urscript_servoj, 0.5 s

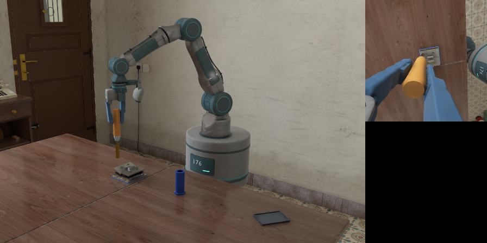R joints 26 20 100 0 60 -85, 501 -232 1029, 0 0 -100, -85 52 0, 32. Torso joints 142. Base. Camera 1752 979 1505, -79 -55 -27, -57 82 1
servoj([0.4575, 0.3573, 1.7421, 0.0029, 1.0445, -1.4773])
rq_move(164)
set_torso([0.142])
set_base([0.000, 0.000, 0.0000])

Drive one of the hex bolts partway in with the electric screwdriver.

servoj([0.4505, 0.3519, 1.7919, 0.0040, 0.9962, -1.4703])
rq_move(255)
